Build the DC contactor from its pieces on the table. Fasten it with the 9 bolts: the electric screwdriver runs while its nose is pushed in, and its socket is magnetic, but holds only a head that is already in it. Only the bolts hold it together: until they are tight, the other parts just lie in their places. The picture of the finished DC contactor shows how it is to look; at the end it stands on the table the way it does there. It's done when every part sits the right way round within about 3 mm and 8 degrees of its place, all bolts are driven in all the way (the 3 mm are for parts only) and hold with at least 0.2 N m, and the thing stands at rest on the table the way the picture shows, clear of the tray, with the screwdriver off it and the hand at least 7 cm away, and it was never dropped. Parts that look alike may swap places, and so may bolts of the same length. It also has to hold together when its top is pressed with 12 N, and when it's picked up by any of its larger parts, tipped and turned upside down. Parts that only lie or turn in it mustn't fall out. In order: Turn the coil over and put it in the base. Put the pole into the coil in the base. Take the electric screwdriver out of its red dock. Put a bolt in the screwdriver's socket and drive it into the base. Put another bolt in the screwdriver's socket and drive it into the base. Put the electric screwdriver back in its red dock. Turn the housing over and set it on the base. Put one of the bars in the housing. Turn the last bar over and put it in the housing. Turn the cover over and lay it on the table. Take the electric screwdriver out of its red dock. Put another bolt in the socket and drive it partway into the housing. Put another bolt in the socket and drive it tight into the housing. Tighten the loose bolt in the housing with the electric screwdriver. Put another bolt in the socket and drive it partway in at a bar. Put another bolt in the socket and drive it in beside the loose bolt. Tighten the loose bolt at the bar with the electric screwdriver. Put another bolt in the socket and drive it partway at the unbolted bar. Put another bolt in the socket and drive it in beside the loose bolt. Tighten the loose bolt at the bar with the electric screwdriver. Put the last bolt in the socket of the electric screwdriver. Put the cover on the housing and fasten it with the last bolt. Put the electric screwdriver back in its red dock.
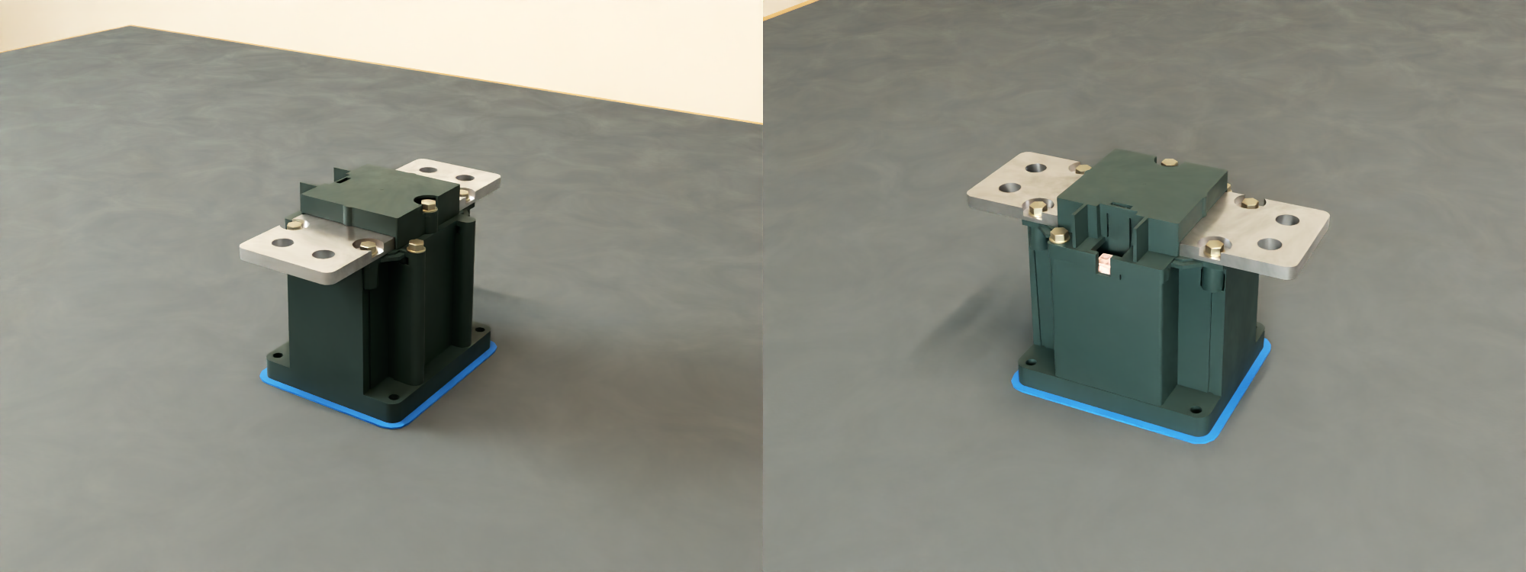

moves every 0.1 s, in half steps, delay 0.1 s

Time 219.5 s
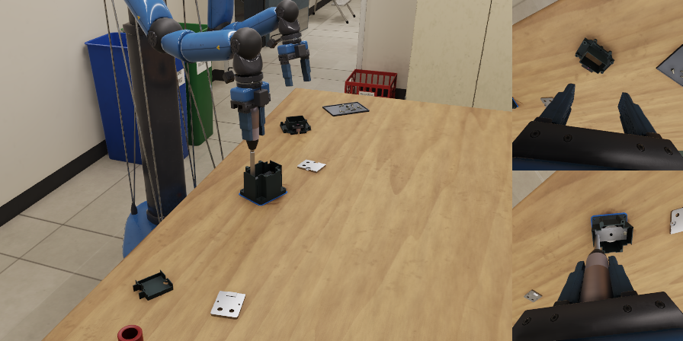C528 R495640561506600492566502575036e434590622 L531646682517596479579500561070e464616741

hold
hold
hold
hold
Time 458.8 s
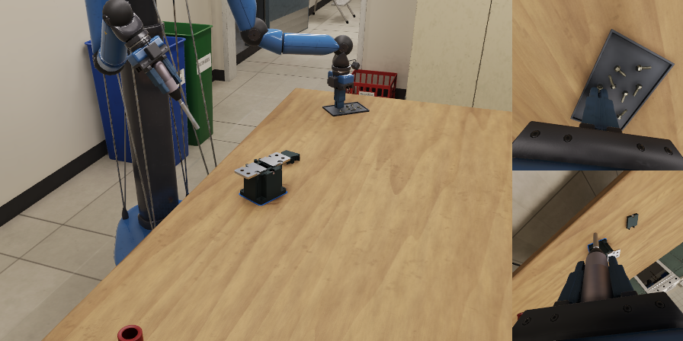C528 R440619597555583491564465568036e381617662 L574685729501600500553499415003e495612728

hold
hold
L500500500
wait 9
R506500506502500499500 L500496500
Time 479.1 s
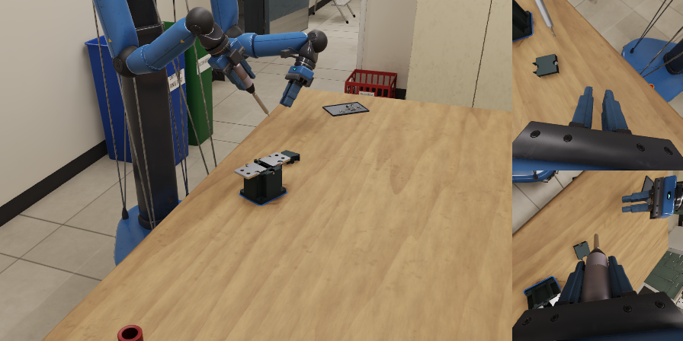C528 R492623619548584524560449561035e405613644 L522660671457580459475533591019e474617724

R523478411473492521500 L552514547474556464500
R519484413474492523500 L550516545477558465500
R519488413476492524500 L549516544477558465500
R519492413477492526500 L551516545477558465500
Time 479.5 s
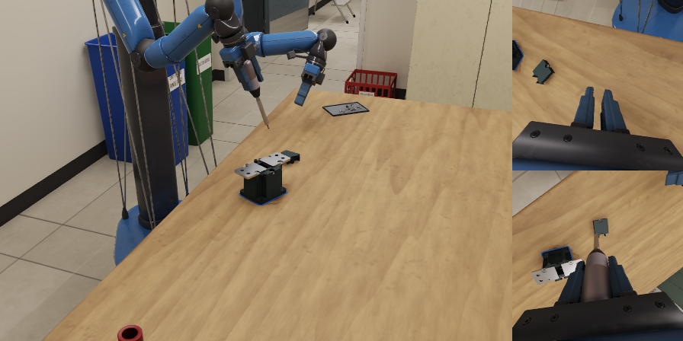C528 R496620599531595509563472573035e420605633 L534663681461584461526550583016e479616724

R517496419479494525500 L554514546479560465500
R514502431482494522500 L552514547481562466503
R510506443485494519500 L550514545482562468500
R508508458488494514500 L549514544480562470500
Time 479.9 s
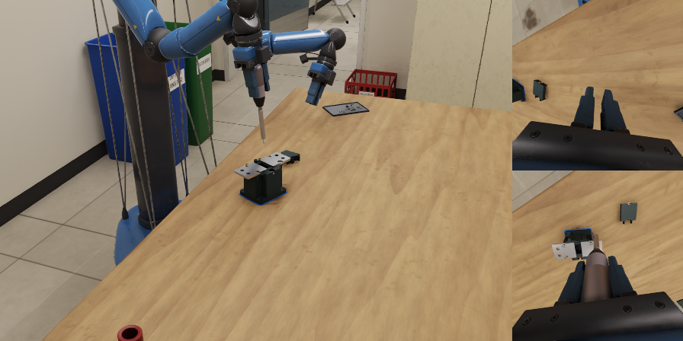C528 R499621583514599498562493578035e431596626 L546667691466587465571549552016e487615724

R506510473492496509500 L551516545480564470500
R502512487 L552516547483564472503
R499508496499500502500 L550514547484564474497
L550514547484566474500
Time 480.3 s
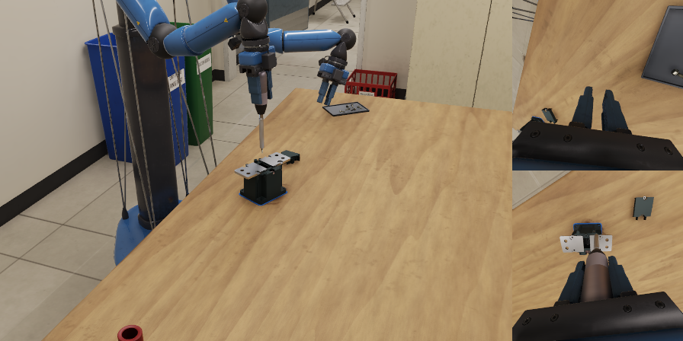C528 R500623579509599494561499580035e433594625 L557671701468589469593535504019e497612725

L550514545484566474500
R500498500 L550512545484566476500
L552512547485566477500
L550512545485566479500
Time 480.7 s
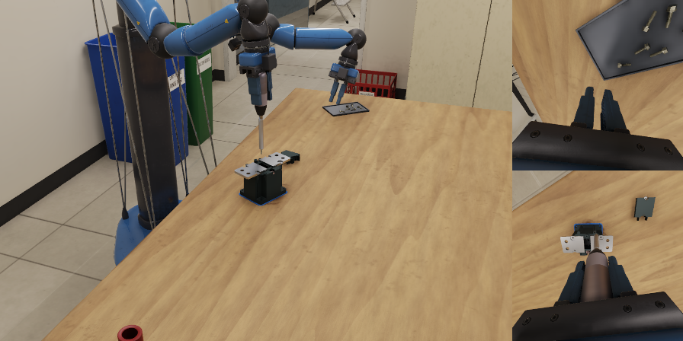C528 R500624579509599494561499580035e433594625 L568673710469591473589518459016e505608726

L544510541486562481500
L538506534489552485503
L529504527492540488500
L518504518494528494500
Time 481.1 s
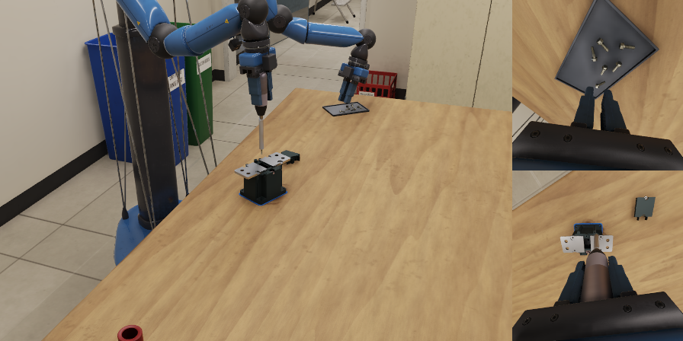C528 R500624579509599494561499580035e433594625 L577676718469592477565503424016e516602729

L510502512496516495500
L504498505499506496503
L500498500500502500497
hold
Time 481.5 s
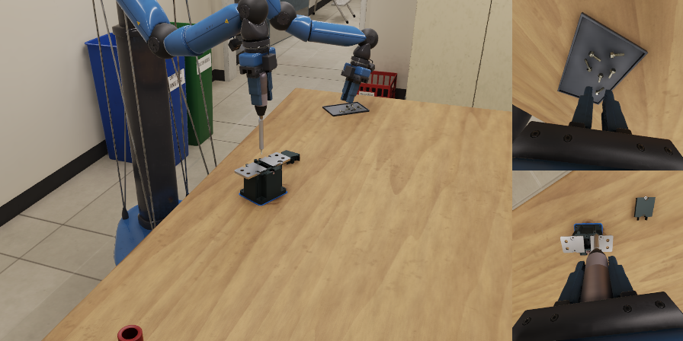C528 R500624579509599494561499580035e433594625 L579676720470593478556499417018e520600729

L500500500
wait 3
L498498501500500500503
hold
hold
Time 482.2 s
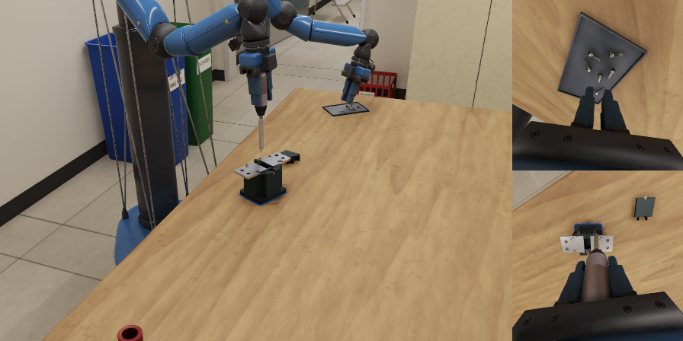C528 R500624579509599494561499580035e433594625 L579676720469593479556499417016e520599729

hold
L500500500500500500503
L500500500500500500497
hold
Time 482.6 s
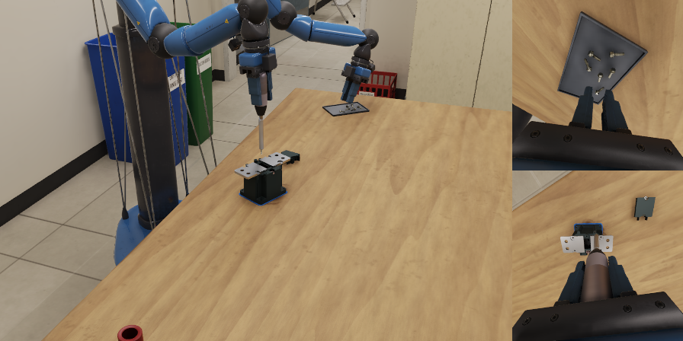C528 R500624579509599494561499580035e433594625 L579676720469593479556500417019e520599729

hold
hold
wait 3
L499498502500500500503
hold
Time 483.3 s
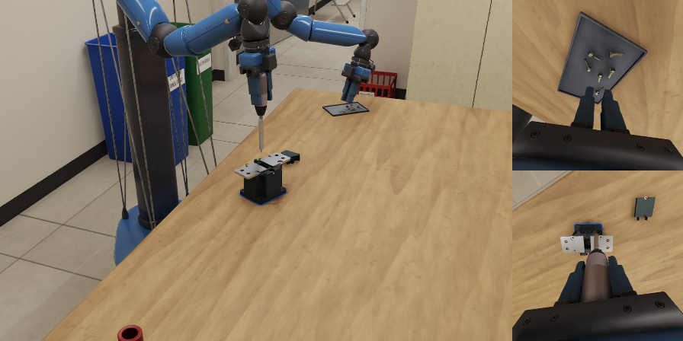C528 R500624579509599494561499580035e433594625 L579676720469593479556500417016e520599729

hold
hold
L500500500500500500503
L500500500500500500497
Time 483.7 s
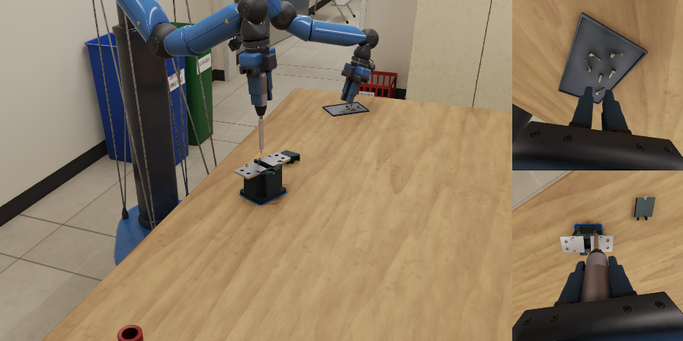C528 R500624579509599494561499580035e433594625 L579676720469593479556500417019e520599729

hold
hold
hold
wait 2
L498498501499500498503
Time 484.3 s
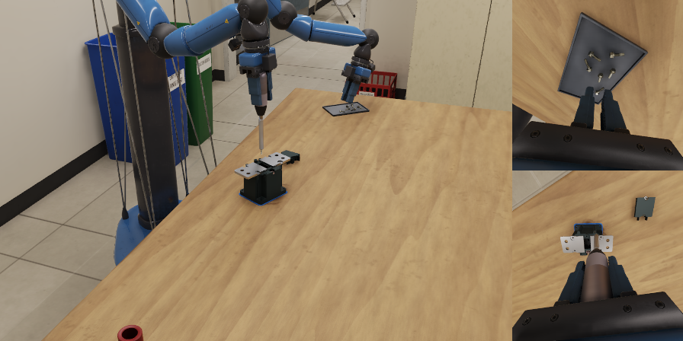C528 R500624579509599494561499580035e433594625 L579676720469593479556500417016e520599729

hold
L498500501
hold
L500500500500500500503
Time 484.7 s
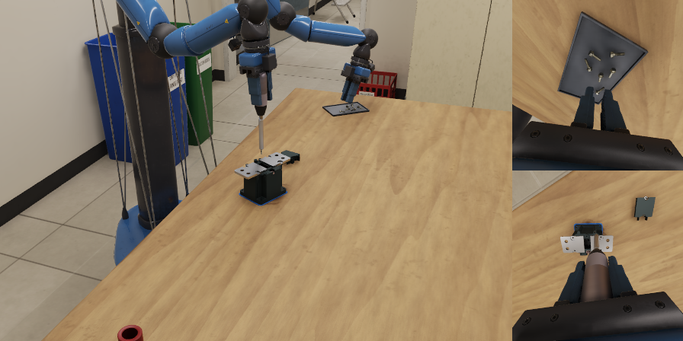C528 R500624579509599494561499580035e433594625 L579676720470593478556499417018e519600729

L500500500500500500497
L500498500
hold
hold
hold
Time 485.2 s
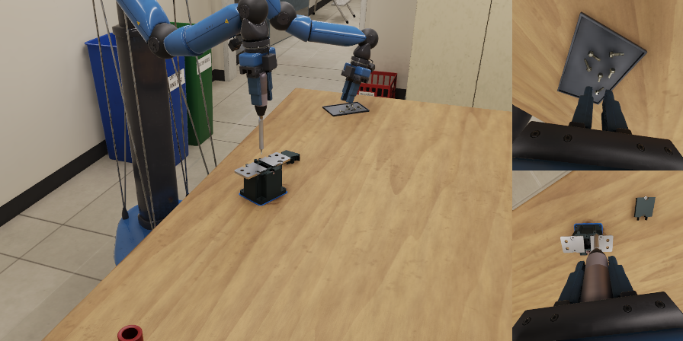C528 R500624579509599494561499580035e433594625 L579676720470593479556499417016e520600729

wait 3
R498500501
R498504501 L500500500500500500503
R498508499
R497508497
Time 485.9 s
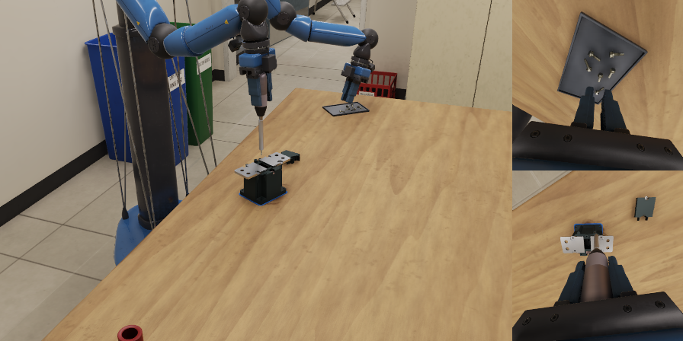C528 R500625579509599494561499580035e432595625 L579676720470593479556499417016e520599729

R497508497
R498506499 L498498501500500500497
R498504501
R498504501
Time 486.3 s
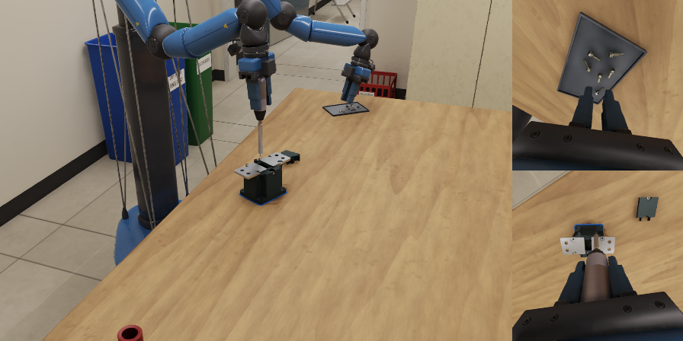C528 R500627578509599494561499580035e432595625 L579676720470593479556499417019e520600729

R498508501
R498512501
R500512500
R500496500
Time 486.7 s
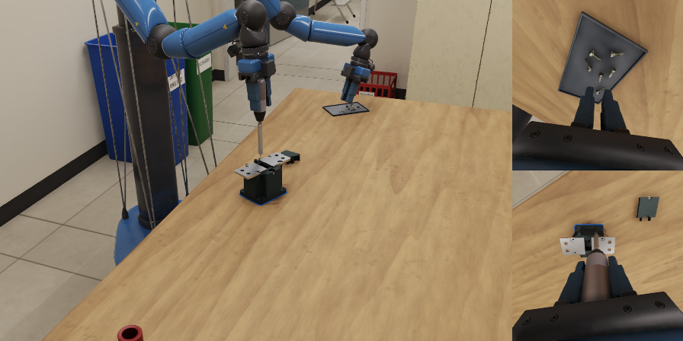C528 R500628579509599494561499580035e431595625 L579676720470593479556499417016e520600729

hold
R500502500 L500500500500500500503
hold
hold
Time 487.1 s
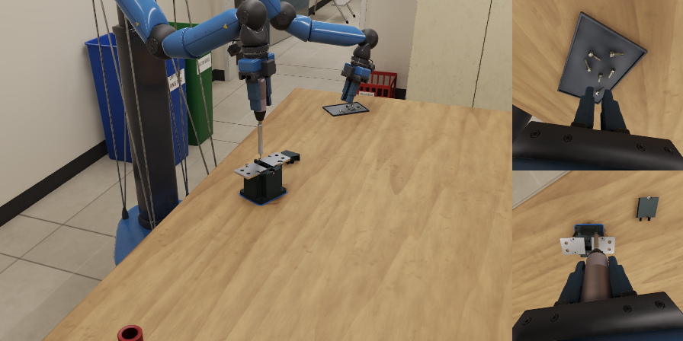C528 R500627578509599494561499580035e432595625 L579676720470593479556499417016e520600729

hold
L500500500500500500497
hold
hold
hold
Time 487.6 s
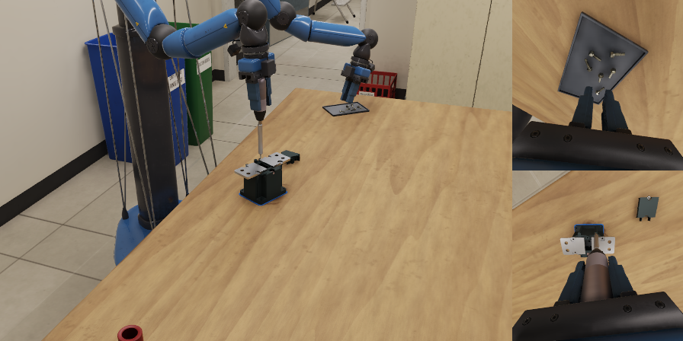C528 R500627579509599494561499580035e432595625 L579676720470593478556499417019e520600729

hold
L499498498
hold
hold
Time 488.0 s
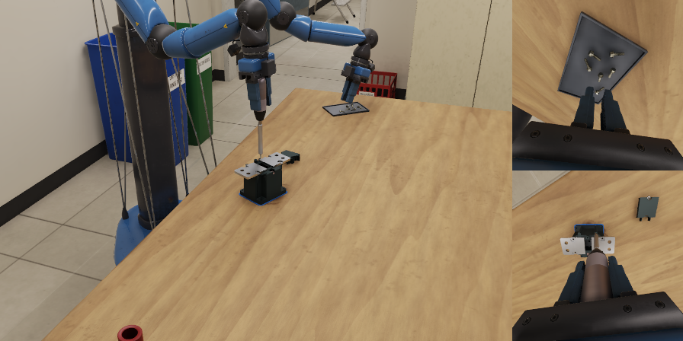C528 R500627579509599494561499580035e432595625 L579676720470593478556499417016e519600729

L500500500500500500503
hold
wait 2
L500500500500500500503
L500500500500500500497
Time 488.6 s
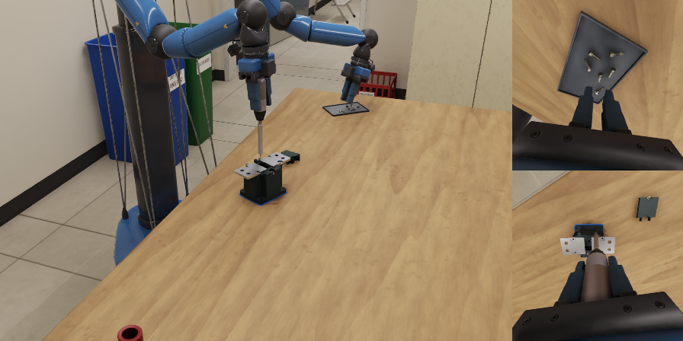C528 R500627579509599494561499580035e432595625 L579676720470593478556499417019e520600729

hold
hold
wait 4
L500498500500500500503
hold
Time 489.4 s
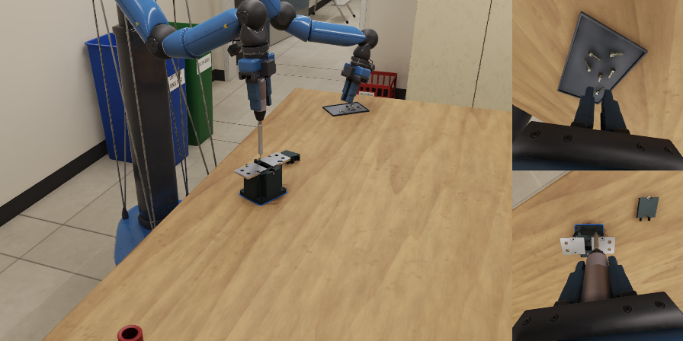C528 R500627579509599494561499580035e432595625 L579676720470593478556499417016e520600729

hold
L498500501500500500497
hold
L500500500
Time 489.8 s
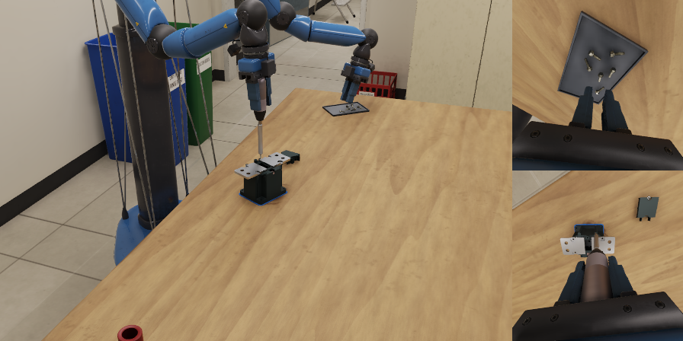C528 R500627579509599494561499580035e432595625 L579676720470593478556499417017e519600729

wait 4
L500500500500500500503
hold
hold
hold
L500498500500500500503
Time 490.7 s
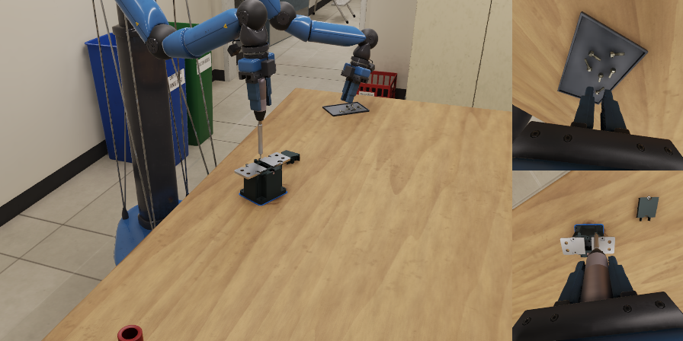C528 R500627579509599494561499580035e432595625 L579676720470593478556499417019e520600729

L500498500500500500497
R498502501
hold
R496504501
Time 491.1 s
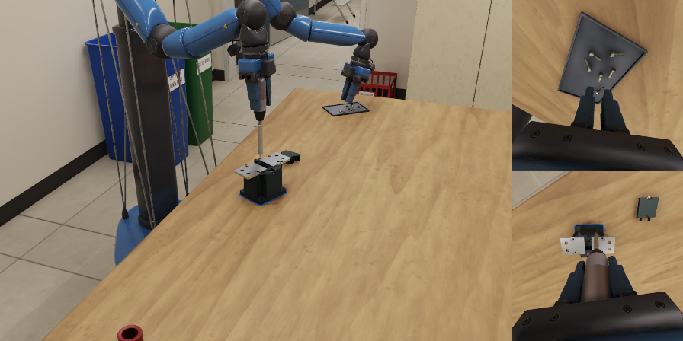C528 R500627579509599494561499580035e431595625 L579676720470593478556499417016e520600729

hold
R496504501
R496504501 L500500500500500500503
R498506501
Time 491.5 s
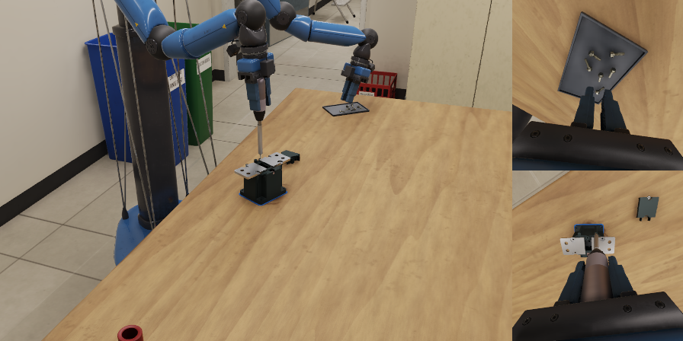C528 R499627579510599494561499580035e431596625 L579676720470593478556499417016e520600729

R500508500
R500508500
R500510500 L499500498500500500497
R498512501
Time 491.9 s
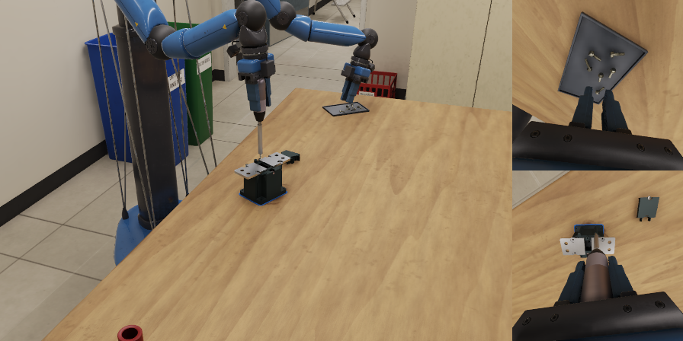C528 R499628579509599494560499580035e431595625 L579676720470593478556499417019e520600729

R498514501
R500514500
R501500498
R501500498
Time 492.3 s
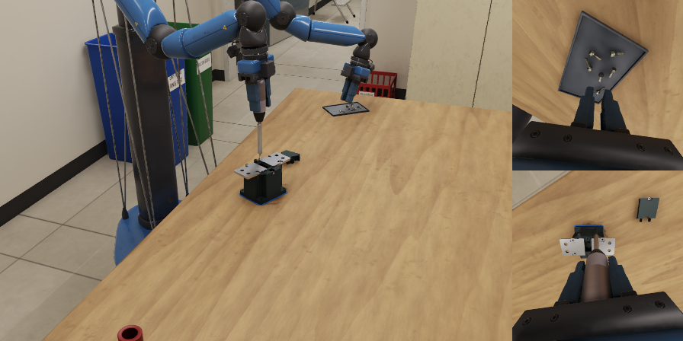C528 R499628579509599494561499580035e431596625 L579676720470593478556499417016e520600729

R502496499
hold
hold
L499498502500500500503
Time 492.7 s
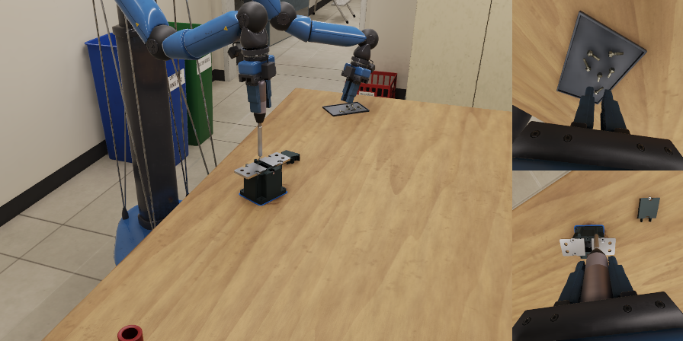C528 R499628579508600495561499580035e431595625 L579676720470593478556499417016e520600729

R500496500499500498500
R500498500
hold
L500500500500500500503
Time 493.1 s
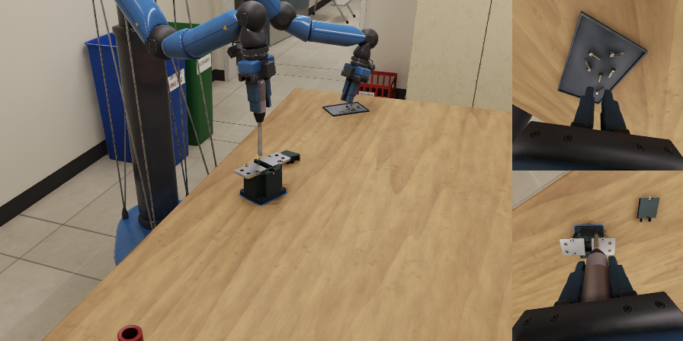C528 R499628579509599494561499580035e431596625 L579676720470593479556499417019e520600729

L498500501500500500497
hold
hold
hold
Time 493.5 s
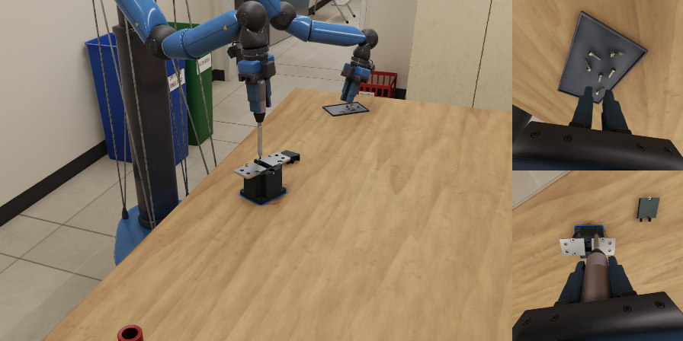C528 R499628579509599494561499580035e431596625 L579676720470593479556499417016e520600729

hold
hold
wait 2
L500498500500500500503
hold
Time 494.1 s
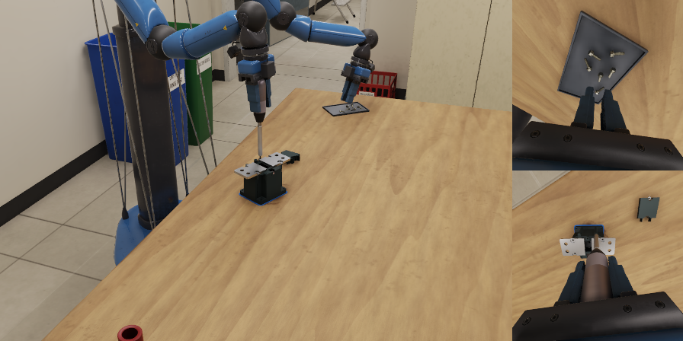C528 R499628579509599494561499580035e431596625 L579676720470593479556499417016e520600729

hold
hold
L500500500500500500497
hold
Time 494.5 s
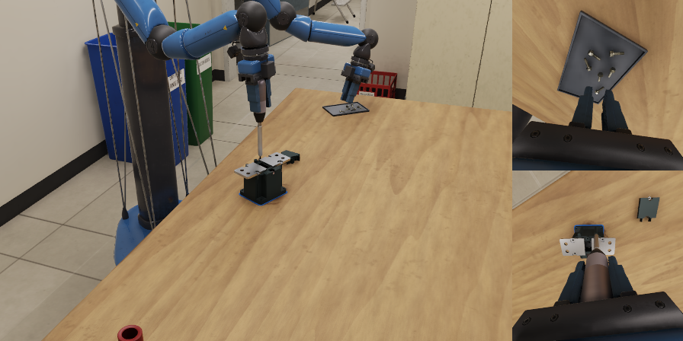C528 R499628579509599494561499580035e431596625 L579676720470593479556499417019e520600729

hold
hold
hold
hold
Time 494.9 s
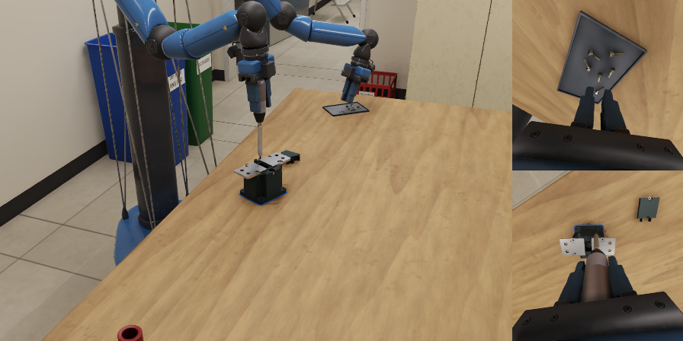C528 R499628579509599494561499580035e431596625 L579676720470593479556499417016e520599729

hold
hold
hold
L498500501500500500503
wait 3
L501498502500500500497
hold
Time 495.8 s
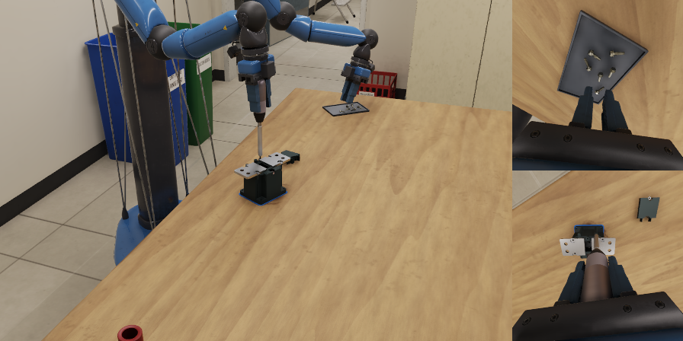C528 R499628579509599494561499580035e431596625 L579676720469593479556499417019e520600729

hold
hold
hold
hold
